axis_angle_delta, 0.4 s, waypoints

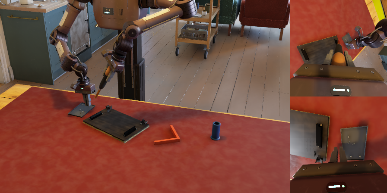R 369 -93 62, 2 11 -99, -12 -99 -11, 6. L 455 76 292, 0 -49 -87, -65 -66 37, 34. Base. Camera 1923 746 1007, -85 -27 -46, -30 95 -1

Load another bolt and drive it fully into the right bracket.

right position: -0.9 -3.1 -0.1; rotation: -0.10 0.09 -0.99 38.4; gripper: 0.8
left position: 0.1 -0.4 0.3; rotation: -0.68 -0.40 -0.61 1.3; gripper: 0.0
base: 0.0 0.0 0.0
